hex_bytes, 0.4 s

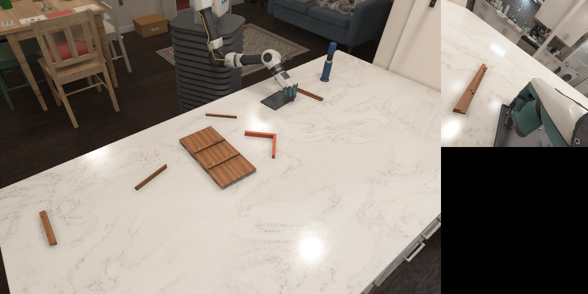R 336 821 1255, 20 96 -17, 53 -25 -81, 0, tips 21 44 81, 16 52 126, 7 43 74, -10 40 66, -22 39 59. Base. Camera 832, -1 67 74, 100 1 0

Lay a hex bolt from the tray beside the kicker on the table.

7B759E761800800800FFF8008008008057DF7F0800800800800800800800800800800800800
